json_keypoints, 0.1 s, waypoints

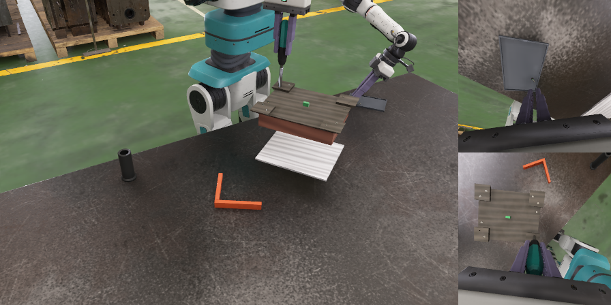R 343 -149 322, 1 -3 -100, -97 -23 0, 27. L 434 242 44, -40 -31 -86, 60 -80 1, 8. Base. Camera 1045 -1125 802, -56 58 -59, 72 69 0
{"right": {"points": [341.9, -145.8, 441.5, 365.4, -143.9, 321.5, 319.9, -154.9, 321.6]}, "left": {"points": [481.7, 278.5, 147.8, 442.4, 230.6, 44.1, 425.5, 252.9, 43.9]}, "base": [0.0, 0.0, 0.000]}

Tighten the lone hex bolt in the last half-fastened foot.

{"right": {"points": [340.7, -145.6, 439.5, 350.6, -141.7, 319.5, 335.9, -155.3, 319.6]}, "left": {"points": [481.5, 278.2, 147.9, 443.5, 230.7, 43.5, 426.1, 253.8, 43.3]}, "base": [0.0, -0.1, 0.000]}
